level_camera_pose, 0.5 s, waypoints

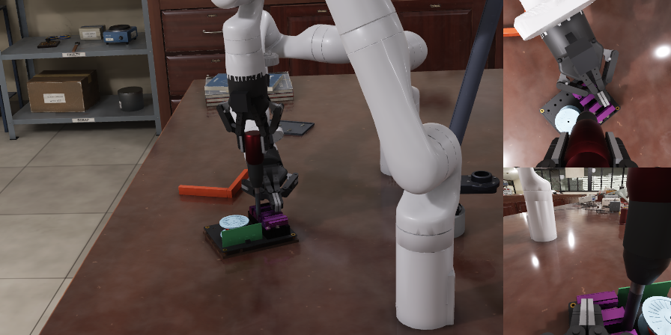R 5 697 1585, 16 31 -94, -99 0 -17, 0. L -32 556 1569, 4 100 6, 94 -1 -34, 37. Camera 1524, -2 36 93, 100 7 0
R501674646516531406401500483000 L492639642504600506594499466037

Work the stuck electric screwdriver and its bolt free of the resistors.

R501678647515534407401501484000 L491639642501600506594501466028
